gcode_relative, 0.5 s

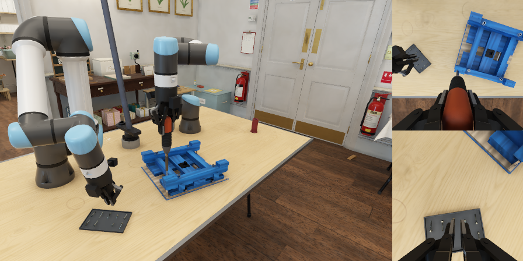R 439 -370 76, -12 27 -95, 86 50 4, 10. L 490 -157 301, -1 1 -100, 0 100 1, 36. Camera 1106 -685 624, -62 69 -38, 73 68 4

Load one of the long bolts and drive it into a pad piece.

T1 G91 G1 X-0.3 Y-10.9 Z-24.5 A-12.5 B-5.7 C3.1 S10.0
T2 G91 G1 X-0.3 Y0.1 Z-2.6 A0.0 B0.0 C0.0 S0.9
